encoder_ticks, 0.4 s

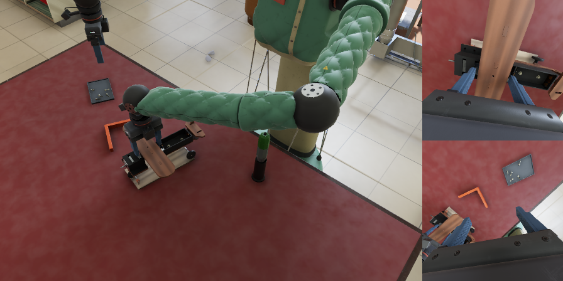R joints 90 71 -87 115 -89 93 84, 675 -424 308, 0 0 -100, -64 -77 0, 99. L joints 87 16 -103 89 -92 76 -30, 780 -104 129, -1 1 -100, -97 23 1, 73. Torso joints 708. Camera 1254 583 1057, -51 -44 -74, -65 76 0
3069,2856,1062,3362,1034,3101,3009,99,3042,2226,876,3058,998,2914,1711,73,708

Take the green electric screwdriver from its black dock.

3069,2856,1062,3362,1034,3101,3009,99,3049,2228,881,3063,1003,2921,1712,73,708
